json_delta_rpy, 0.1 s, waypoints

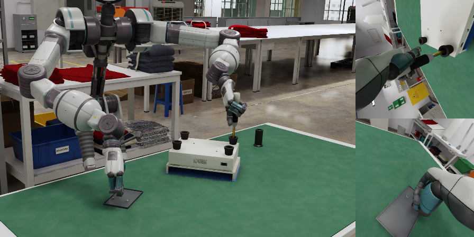R 924 -261 31, 5 9 -99, 87 -49 0, 0, tips 24 49 133, 28 66 135, 9 55 85. L 830 379 252, 61 64 -47, -62 75 22, 0, tips 85 -118 98, 31 -51 99, 7 -52 90. Base. Camera 2296 -790 715, -84 47 -26, 48 88 3

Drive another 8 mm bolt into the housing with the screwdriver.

{"right": {"position": {"x": 0.3, "y": 0.6, "z": -0.9}, "rotation": {"roll": -0.4, "pitch": 0.0, "yaw": 0.6}, "grip": 0.01, "thumb": {"thumb_x": 0.2, "thumb_y": 0.5, "thumb_z": -0.6}, "index": {"index_x": 0.2, "index_y": -1.3, "index_z": -0.6}, "middle": {"middle_x": 0.0, "middle_y": 0.1, "middle_z": 0.0}}, "left": {"position": {"x": -0.7, "y": 1.2, "z": -3.5}, "rotation": {"roll": 0.5, "pitch": -0.3, "yaw": 0.1}, "thumb": {"thumb_x": -1.7, "thumb_y": -0.5, "thumb_z": 0.7}, "index": {"index_x": 0.6, "index_y": -0.4, "index_z": -6.0}, "middle": {"middle_x": 0.6, "middle_y": -1.3, "middle_z": -6.1}}, "base": {"forward": -0.1, "left": 0.2, "turn_left": 0.0}}
